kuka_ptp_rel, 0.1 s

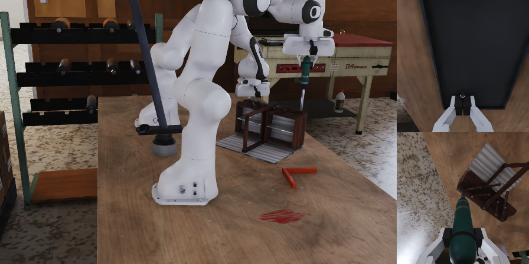R joints 16 10 18 100 -3 70 -41, 577 -35 369, 0 0 -100, -97 26 0, 30. L joints -10 43 -17 109 22 31 47, 609 640 16, 0 0 -100, -100 2 0, 2. Camera -231 -1581 674, 22 91 -34, 98 -22 3

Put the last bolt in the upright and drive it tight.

R: PTP_REL {A1 -0.02, A2 -0.09, A3 0.00, A4 -0.16, A5 0.03, A6 0.23, A7 -0.05}
R: GRIP(0.3)
L: PTP_REL {A1 0.09, A2 -0.27, A3 -0.11, A4 0.11, A5 -0.08, A6 0.16, A7 0.06}
L: GRIP(0.0)
